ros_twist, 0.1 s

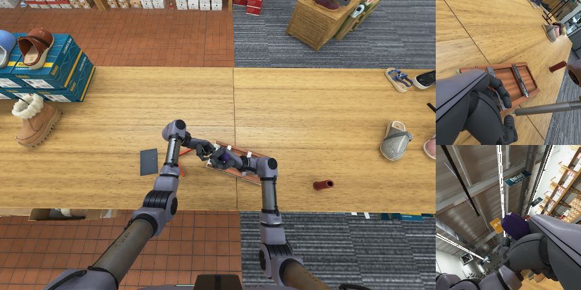R 350 34 1085, -52 83 19, 79 39 47, 0, tips 35 64 102, 21 39 66, 5 38 66, -11 34 62, -26 31 59. L 434 37 892, -80 -49 -34, -60 63 49, 3, tips 15 -33 109, 22 -59 109, 5 -44 74, -11 -40 66, -27 -37 60. Base. Head 0 69. Camera 216 0 1645, 36 0 -93, 0 -100 0

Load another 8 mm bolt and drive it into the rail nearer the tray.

right_twist: {linear: {x: -0.011, y: -0.010, z: -0.016}, angular: {x: -0.05, y: 0.04, z: 0.00}}
right_gripper: {position: 0.000}
right_thumb: {thumb_x: 0.000, thumb_y: 0.000, thumb_z: 0.000}
right_index: {index_x: 0.000, index_y: 0.000, index_z: 0.000}
right_middle: {middle_x: 0.000, middle_y: 0.000, middle_z: 0.000}
right_ring: {ring_x: 0.000, ring_y: 0.000, ring_z: 0.000}
right_little: {little_x: 0.000, little_y: 0.000, little_z: 0.000}
left_twist: {linear: {x: 0.000, y: 0.000, z: 0.000}, angular: {x: 0.00, y: 0.00, z: 0.00}}
left_gripper: {position: 0.003}
left_thumb: {thumb_x: 0.000, thumb_y: 0.000, thumb_z: 0.000}
left_index: {index_x: 0.000, index_y: 0.000, index_z: 0.000}
left_middle: {middle_x: 0.000, middle_y: 0.000, middle_z: 0.000}
left_ring: {ring_x: 0.000, ring_y: 0.000, ring_z: 0.000}
left_little: {little_x: 0.000, little_y: 0.000, little_z: 0.000}
cmd_vel: {linear: {x: 0.000, y: 0.000}, angular: {z: 0.00}}
head: {pan: 0.00, tilt: 0.00}
